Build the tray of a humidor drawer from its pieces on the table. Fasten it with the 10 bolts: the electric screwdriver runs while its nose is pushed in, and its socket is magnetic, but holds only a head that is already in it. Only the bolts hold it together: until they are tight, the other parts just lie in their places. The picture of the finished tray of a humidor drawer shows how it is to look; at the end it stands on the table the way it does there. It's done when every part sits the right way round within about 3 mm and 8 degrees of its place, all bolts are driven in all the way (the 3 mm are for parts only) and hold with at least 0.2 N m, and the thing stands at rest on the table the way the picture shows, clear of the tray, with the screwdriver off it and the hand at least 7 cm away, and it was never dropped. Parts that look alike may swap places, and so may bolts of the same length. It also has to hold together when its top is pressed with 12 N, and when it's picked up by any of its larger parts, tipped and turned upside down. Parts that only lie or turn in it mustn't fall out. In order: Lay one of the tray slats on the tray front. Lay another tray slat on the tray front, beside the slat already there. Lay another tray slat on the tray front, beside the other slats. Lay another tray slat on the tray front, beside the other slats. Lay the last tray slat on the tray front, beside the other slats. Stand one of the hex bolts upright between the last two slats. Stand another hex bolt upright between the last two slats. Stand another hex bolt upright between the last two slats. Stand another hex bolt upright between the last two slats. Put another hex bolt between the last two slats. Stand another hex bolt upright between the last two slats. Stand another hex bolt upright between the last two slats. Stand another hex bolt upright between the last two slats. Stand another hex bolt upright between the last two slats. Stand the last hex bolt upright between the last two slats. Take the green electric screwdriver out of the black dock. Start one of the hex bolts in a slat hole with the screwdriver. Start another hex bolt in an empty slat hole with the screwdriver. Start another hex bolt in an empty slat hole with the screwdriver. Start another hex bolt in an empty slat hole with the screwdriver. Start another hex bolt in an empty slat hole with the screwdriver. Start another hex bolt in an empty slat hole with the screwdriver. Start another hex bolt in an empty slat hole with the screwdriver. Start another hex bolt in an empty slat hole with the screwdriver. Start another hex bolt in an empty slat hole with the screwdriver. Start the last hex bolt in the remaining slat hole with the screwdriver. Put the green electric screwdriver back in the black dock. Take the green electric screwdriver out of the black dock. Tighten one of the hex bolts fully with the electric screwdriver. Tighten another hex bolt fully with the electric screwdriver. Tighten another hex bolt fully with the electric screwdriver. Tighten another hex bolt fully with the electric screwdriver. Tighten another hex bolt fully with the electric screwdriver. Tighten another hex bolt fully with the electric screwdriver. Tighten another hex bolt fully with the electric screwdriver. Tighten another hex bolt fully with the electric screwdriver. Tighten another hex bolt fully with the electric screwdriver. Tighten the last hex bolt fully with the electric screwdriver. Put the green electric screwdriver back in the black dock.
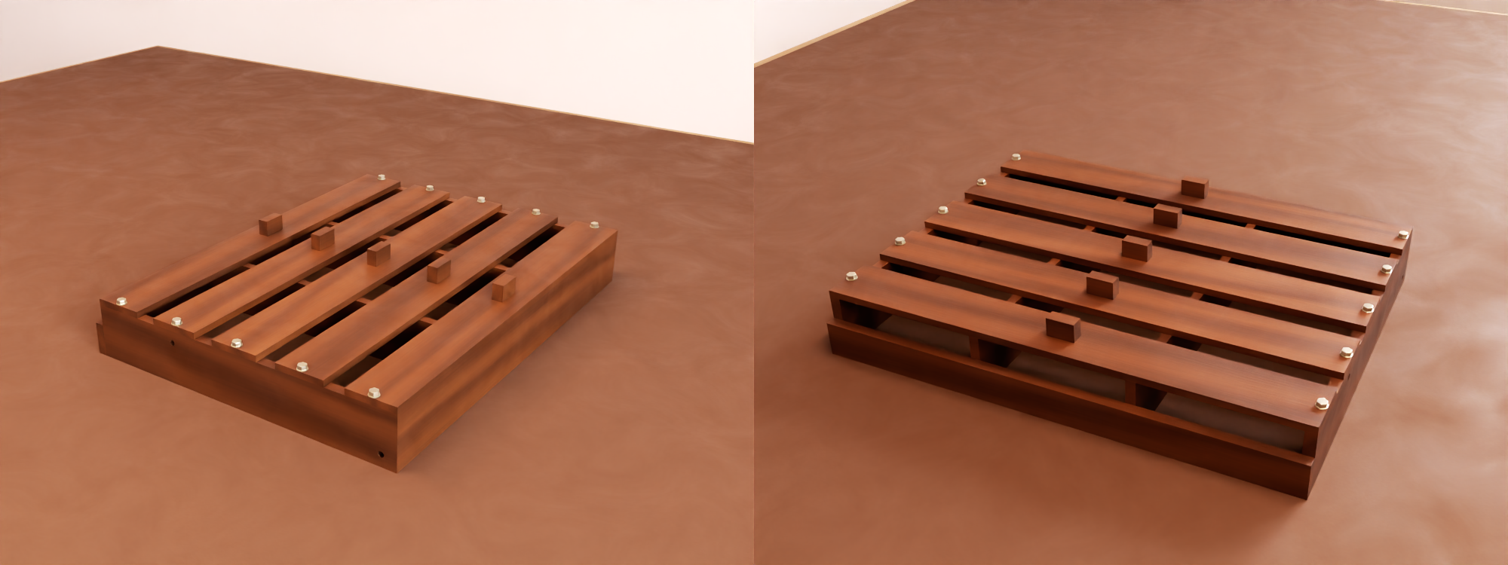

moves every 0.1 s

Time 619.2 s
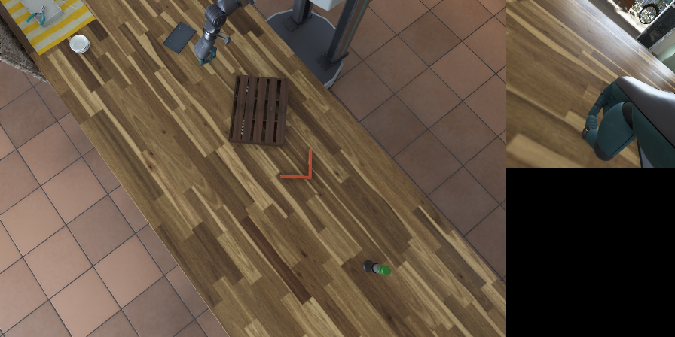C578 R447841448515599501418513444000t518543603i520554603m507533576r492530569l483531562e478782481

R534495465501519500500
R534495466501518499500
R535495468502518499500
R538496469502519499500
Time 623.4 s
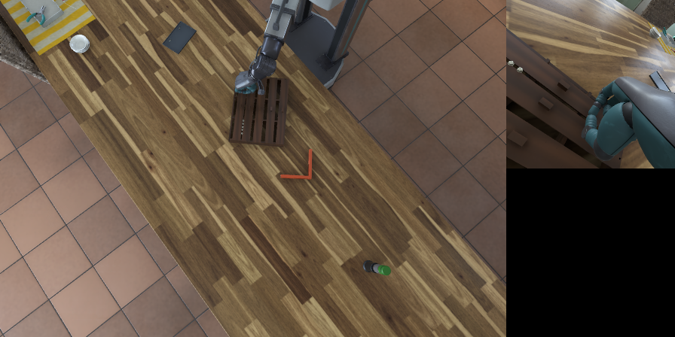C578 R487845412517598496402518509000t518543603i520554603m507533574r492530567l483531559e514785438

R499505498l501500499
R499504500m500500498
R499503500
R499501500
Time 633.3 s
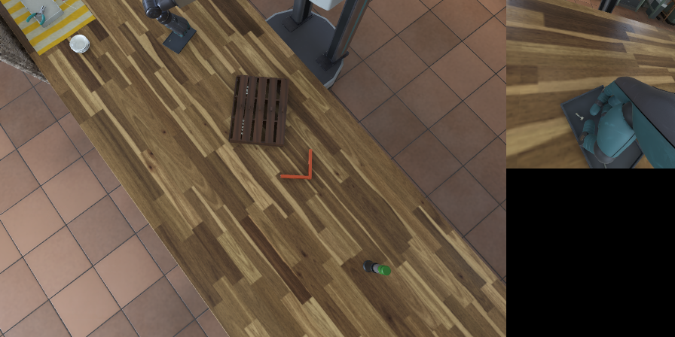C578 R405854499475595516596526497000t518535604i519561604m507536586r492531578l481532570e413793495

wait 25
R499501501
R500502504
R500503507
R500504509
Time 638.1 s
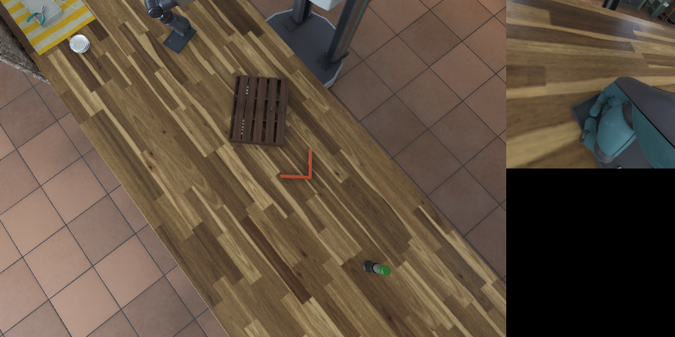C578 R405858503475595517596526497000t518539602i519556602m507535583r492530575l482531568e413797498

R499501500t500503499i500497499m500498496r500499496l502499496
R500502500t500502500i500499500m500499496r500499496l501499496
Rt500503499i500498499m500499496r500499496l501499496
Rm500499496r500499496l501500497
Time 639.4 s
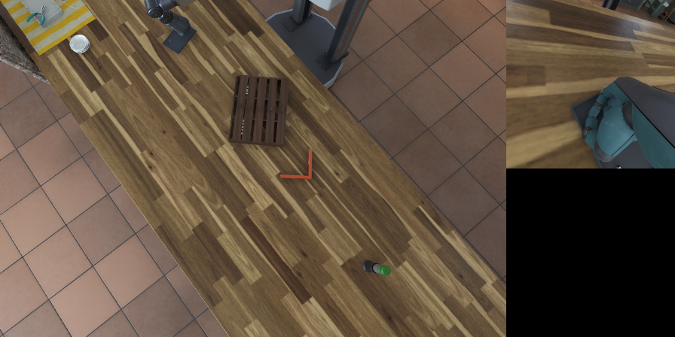C578 R405858503475595517596526497000t517542603i520553602m507532571r492529565l483531557e413797498

R500495500m500500503r499501500l501500503
R500493500t501502499m500500503r500500501
R499493500l500500503
R499495500m500500502r500500501
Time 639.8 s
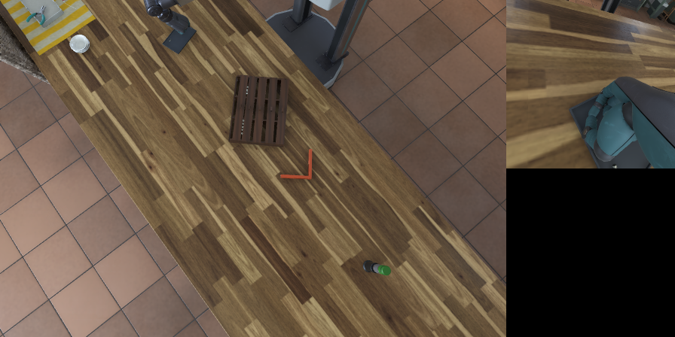C578 R405855503474595517596526497000t518543603i520554602m507533574r492529567l483530559e413794498

Rt500501499l500501503
hold
Rm500501501
hold
hold
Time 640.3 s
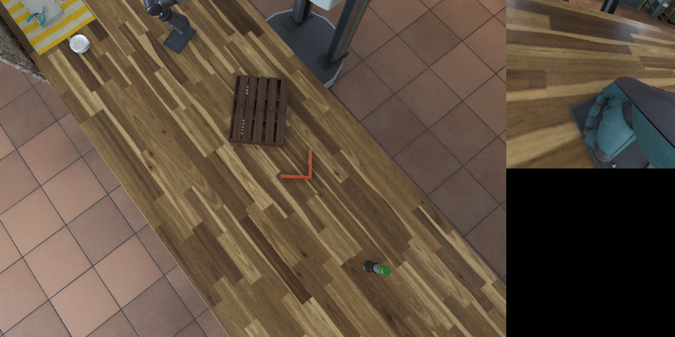C578 R405854503475595517596526497000t518542603i520554602m507533576r492529568l483531561e413794498

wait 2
R501500498
R504498495
R508496492499500500500
R512495488499500499500
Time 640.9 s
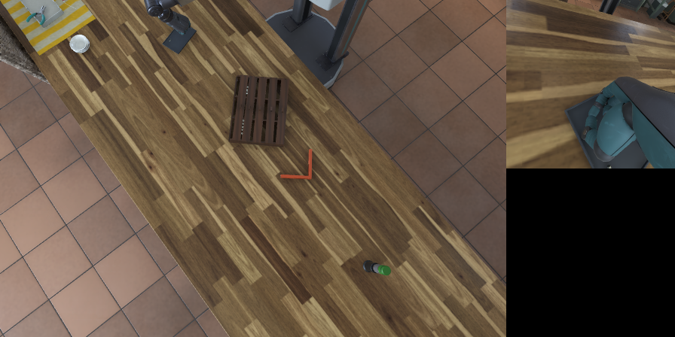C578 R407854501474595517596526497000t518542603i520554602m507533576r492529568l483531561e415793497

R516493484499500499500
R519492480
R523491476499501499500m500500501
R527489472498501499500
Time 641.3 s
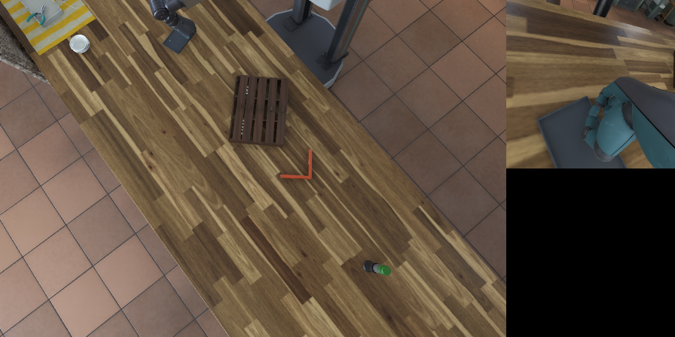C578 R415850493475596516597525496000t518542603i520554602m507533576r492529568l483531561e422790491

R530488470498500499500
R532488467498500499500
R533489465498500498500
R535488465498501498500
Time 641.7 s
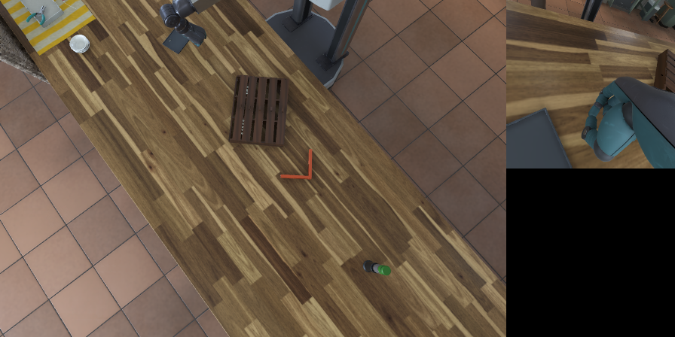C578 R429845479477596513597524496000t518542603i520554602m507533577r492529568l483531561e434785481

R535489467498501498500
R534490467497500499500i500499500
R533492467497500499500
R533494467498501498500
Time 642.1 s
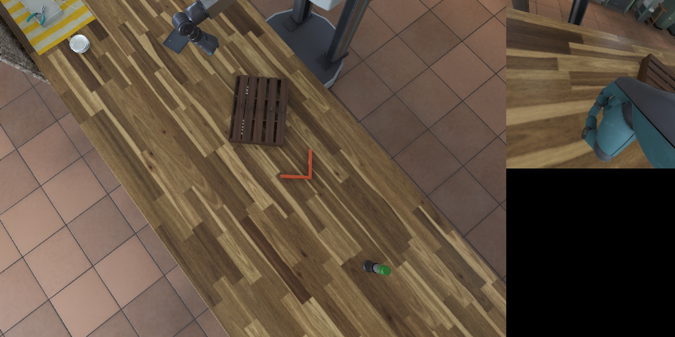C578 R444841464478597511597523494000t518542603i520554602m507533577r492529568l483531561e447781470

R534495465498501498500i500499499
R534495465497500498500
R534496465497500498500
R534498464
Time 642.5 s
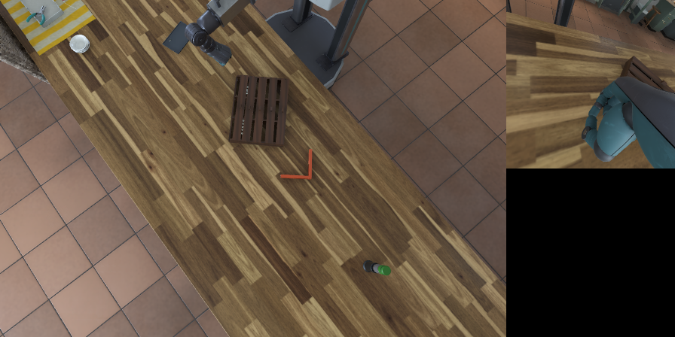C578 R459839449480598508598521493000t518542603i520554602m507533577r492529568l483531561e459780460

R534500464498501499500
R534500465497501498500
R533500468497501498500
R530500469497500499500
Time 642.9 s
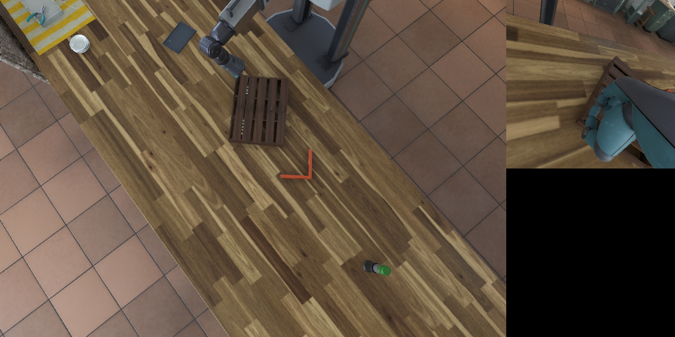C578 R474838435481598506598519492000t518542602i520554602m507533577r492529568l483531561e471779449

R527500472497500499500
R524502475
R519505481
R513510487499501499500
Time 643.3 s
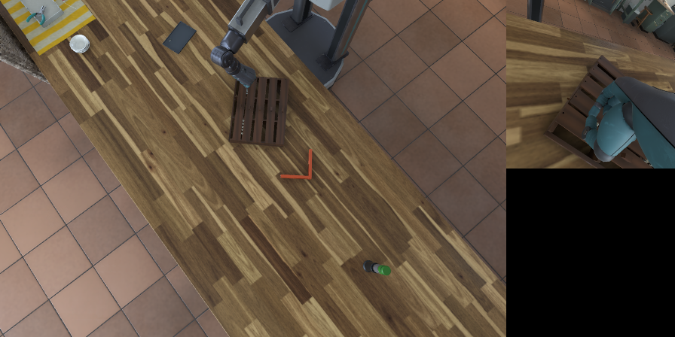C578 R485839424482598504598519491000t518542602i520554602m507533577r492529568l483531561e480780440

R507512493
R502511497499500499500
R500507499
hold
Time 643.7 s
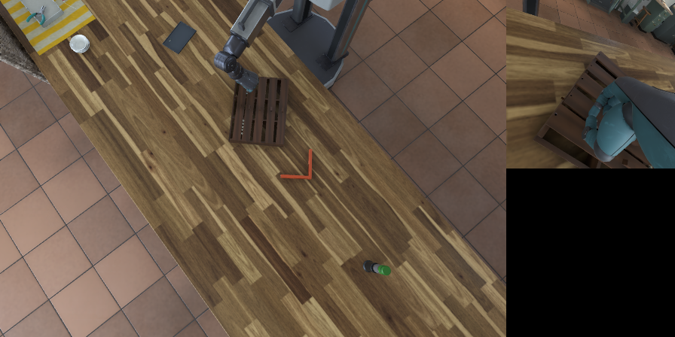C578 R487844422482598503598518491000t518542602i520554602m507533577r492529568l483531561e481784439

R499501501
hold
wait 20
Rt500502499
Ri500498499
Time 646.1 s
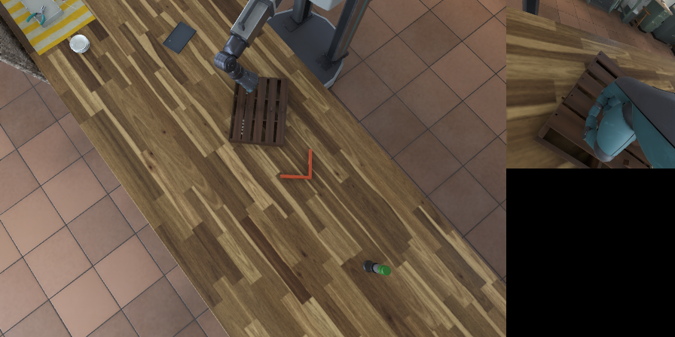C578 R487844422483598503598518491000t518542602i520554602m507533577r492529568l483531561e481784439

R499501504t500503499m500500498r500500498l501500500
R500503508m500499497r500500497l501500499
R500505509t501503498m500499496r500500496l501500498
R500505507t501503498i501497498m500499497l501500498
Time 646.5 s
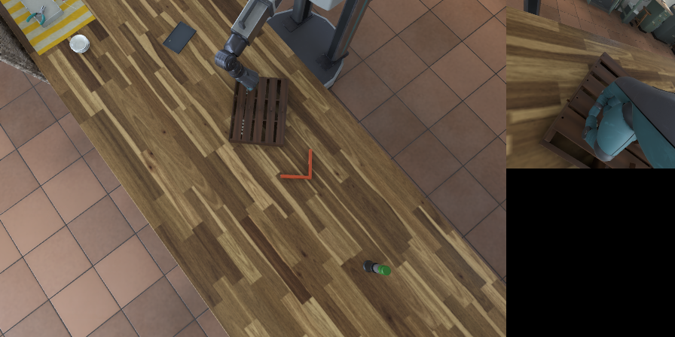C578 R487846425483598503598518490000t518543603i520554602m507533574r492529566l483531559e482785441

R499505504m500500497r499500497
R499504501500499500500
R499503500
hold
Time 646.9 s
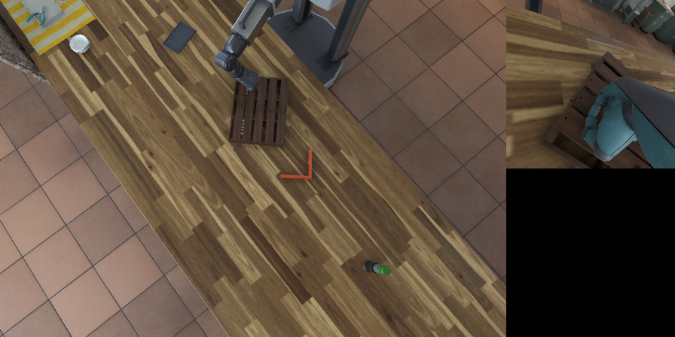C578 R487847425482598503598518491000t518543603i520554602m507533571r492529565l483531558e482787442

Rl501500500
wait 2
Ri500498499
Rt500501499i500499499r500500499l501500500
Rt500499500i500501500r500500501l500500501
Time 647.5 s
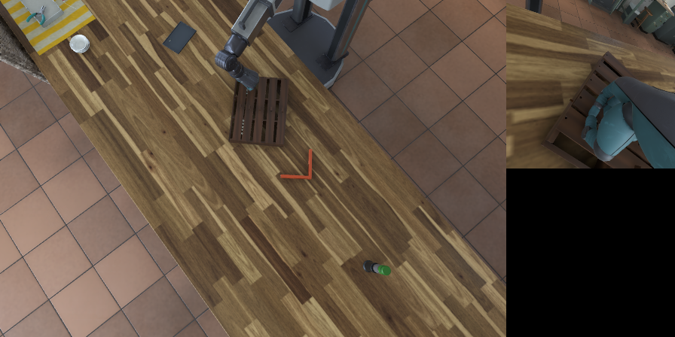C578 R487847425482598503598518491000t518543603i520554602m507533571r492529565l483531558e482787442

Rr500500501l500500501
Rt500499500r499500500l500500501
Rt500497501i500503501m500500504r500500503l500500503
Ri499503501m500502508r500501505l500500505
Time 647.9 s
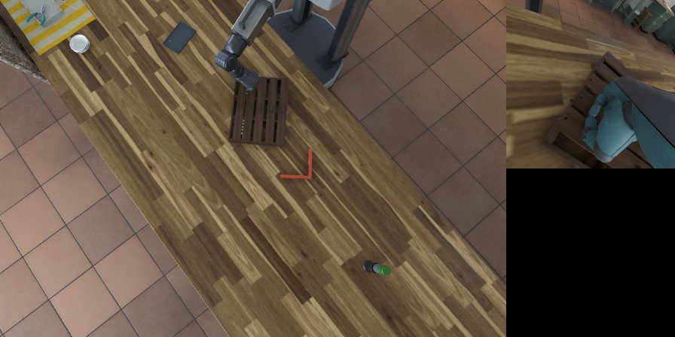C578 R487847425482598503598518491000t518541603i520556603m507533574r492529567l482531560e482787442

Rm499502509r500501506l500500504
Rm499503509r499502508l500501508
R499498500t500499500m500501503r499501507l500502507
R499497500t500498500i500501500m500501503r500501505l500502506
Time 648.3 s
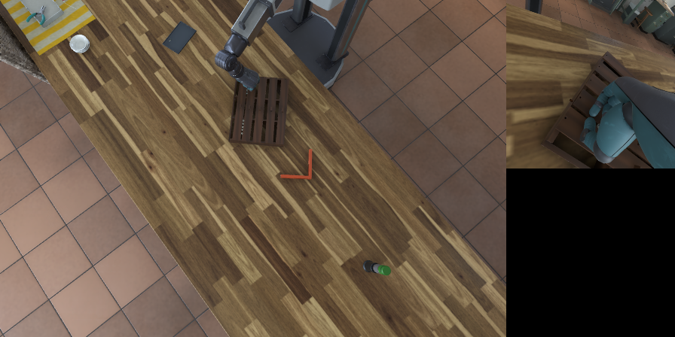C578 R487847425482598503598518491000t518539604i519558603m507535582r491531577l482532568e482787442

R500494499t499497500i499502501m500501503
R499492498t500498501
R499492495t500498501i500502501m500501502l500500501
R498493493t500498500m500500502
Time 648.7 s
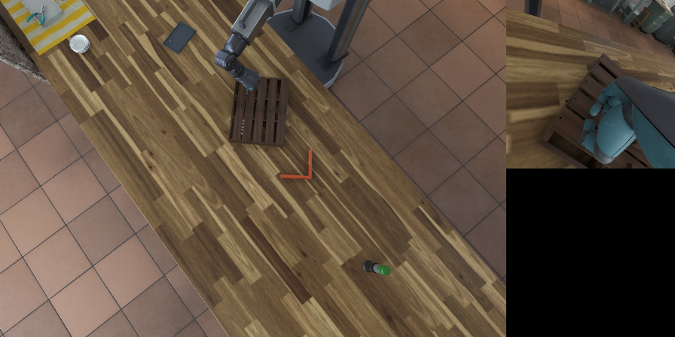C578 R487844423482598503598518491000t518536604i519560604m507536585r492531578l482533570e482784441

R498494493i500501500
R499496495
R499498498
hold
hold
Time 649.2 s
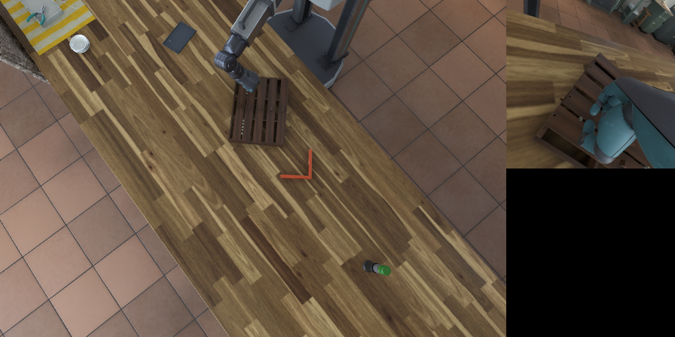C578 R487842422482598503598518491000t518535604i519560604m506536587r492531578l482532570e482783439

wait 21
R498499501500502500500
R496499502500505500500
R492499505500509499500
R488499508500514499500
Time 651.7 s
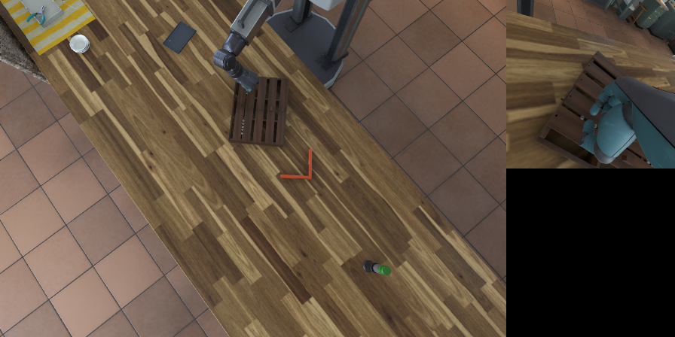C578 R486842423483598504597517484000t518535604i519560604m506536587r492531578l482532570e480783441

R484498511500519499500
R480498514501523499500
R478498516501525499500
R477498516500527500500
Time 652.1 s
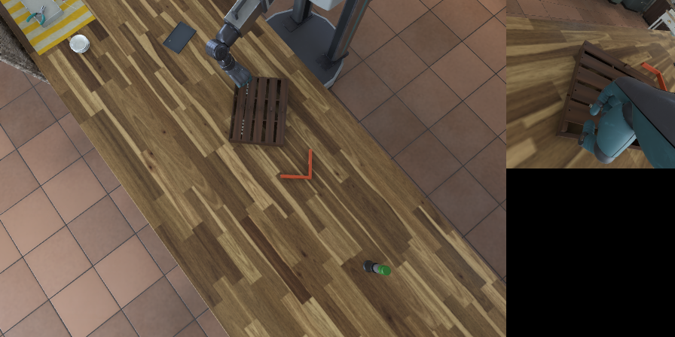C578 R478841428487599510588516454000t518535604i519560604m506536587r492531578l482532570e474782451

R477497516500527500500
R478497516500527499500
R478497516500527499500
R478498516500527499500
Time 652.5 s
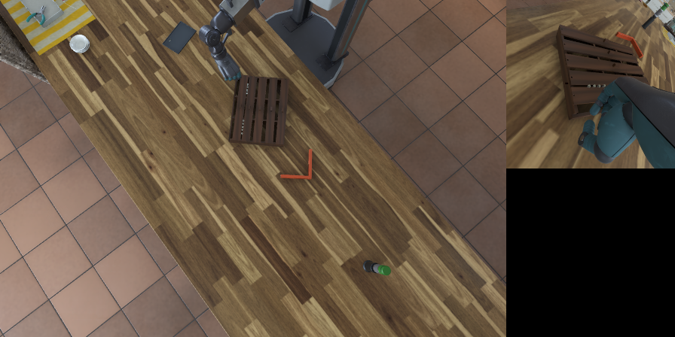C578 R469840435494599514563515423000t518535604i519560604m506536587r492531578l482532570e469781463

R477498516500527499500
R477499516500527499500
R478499515500527500500
R478499515500527500500
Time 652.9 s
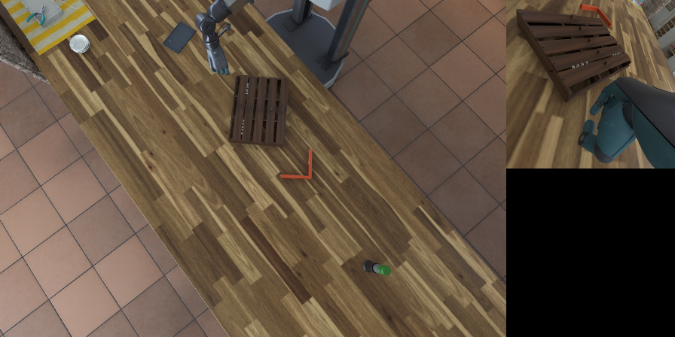C578 R460839442502599515528514405000t518535604i519560604m506536587r492531578l482532570e467781474

R477499516500527499500
R477500517500526499500
R477501517500526500500
R477502516499527500500
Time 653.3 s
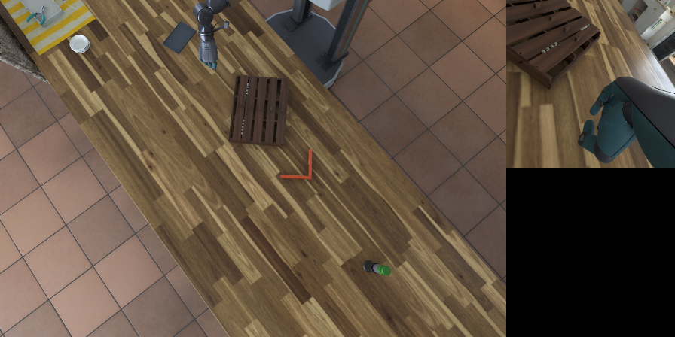C578 R451839449509599513489514402000t518535604i519560604m506536587r492531578l482532570e465781484

R478502515499527500500
R478501516500527500500
R477501517500527500500
R477502517499527500500
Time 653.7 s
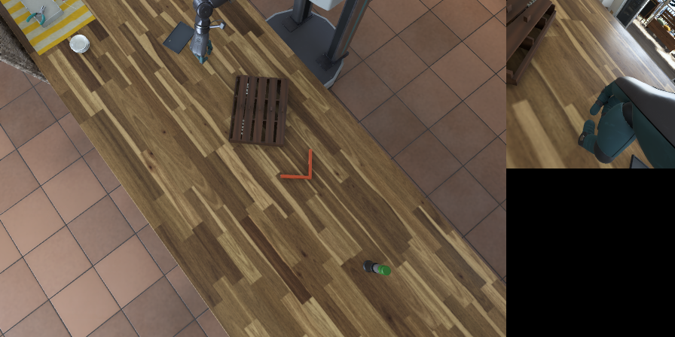C578 R441840455514599506451513414000t518535604i519560604m506536587r492531578l482532570e465781490

R477502517499527500500
R478502517500527501500
R478503517500527501500
R479503516500527501500
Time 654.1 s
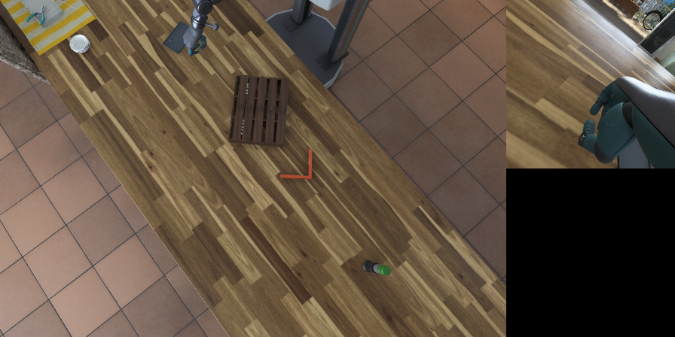C578 R432841462516599498421512440000t518535604i519560604m506536587r492531578l482532570e465782494

R479504515500527501500
R479504515500527501500
R478504516499527500500
R478504516500527501500
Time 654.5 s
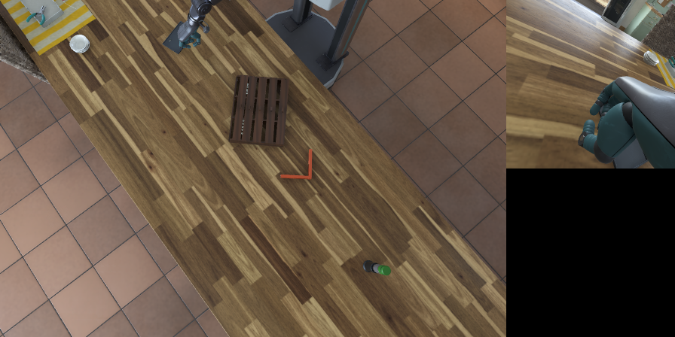C578 R423842469514599490404511475000t518535604i519560604m506536587r492531578l482532570e463784495

R479505516500527501500
R479505516500527501500
R479504516500527501500
R479505516501527501500
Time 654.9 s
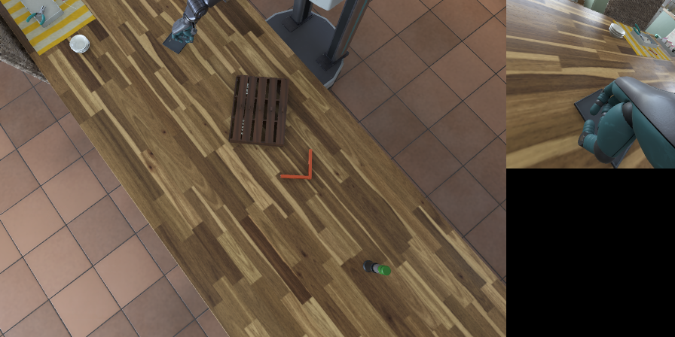C578 R414844476508598484402510515000t518535604i519560604m506536587r492531578l482532570e459785494

R478506515501527501500
R478506515500527501500
R478506515500527501500
R479506515501527501500
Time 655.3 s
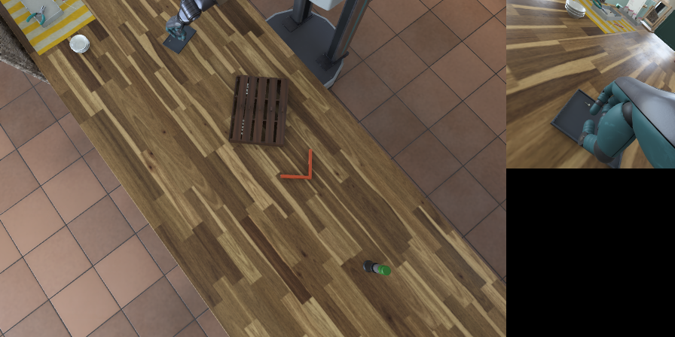C578 R405846482500598481415510552000t518535604i519560604m506536587r492531578l482532570e452788491

R481507513501525501500
R484510511501521501500
R488513509501516501500
R493514504501508500500
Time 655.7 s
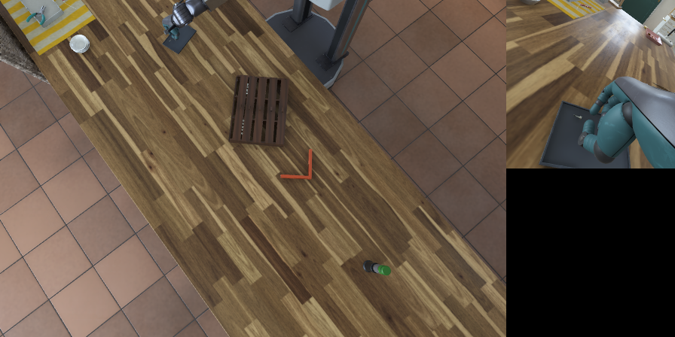C578 R398850488493598482435509575000t518535604i519560604m506536587r492531578l482532570e444792488

R498512501
R500507499
hold
hold
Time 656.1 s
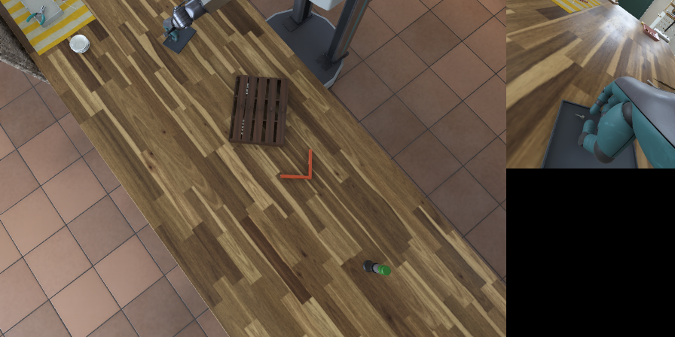C578 R398853488493598483436509577000t518535604i519560604m506536587r492531578l482532570e443795487

hold
hold
R499500500
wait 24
R499500500500501500500
R497501498500503500500
R494503495500506500500
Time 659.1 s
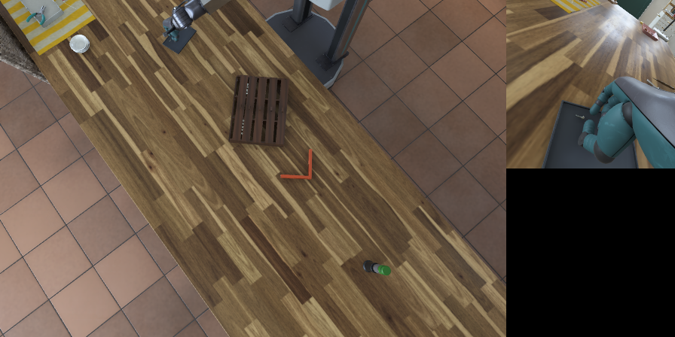C578 R397854488493598483438509578000t518535604i519560604m506536587r492531578l482532570e442795487

R492504494500507500500
R493505495500507500500
R496506497
R498506499500502500500
